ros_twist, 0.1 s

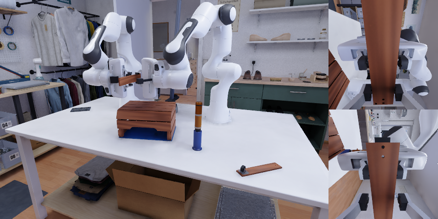R 531 -21 330, 0 100 2, 0 -2 100, 50. L 489 0 331, -1 -100 0, 0 0 100, 37. Camera 1372 523 468, -88 -38 -29, -39 92 -1

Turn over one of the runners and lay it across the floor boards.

right_twist: {linear: {x: 0.000, y: 0.001, z: 0.000}, angular: {x: 0.00, y: 0.00, z: 0.00}}
right_gripper: {position: 0.010}
left_twist: {linear: {x: 0.000, y: 0.001, z: 0.000}, angular: {x: 0.00, y: 0.00, z: 0.00}}
left_gripper: {position: 0.027}
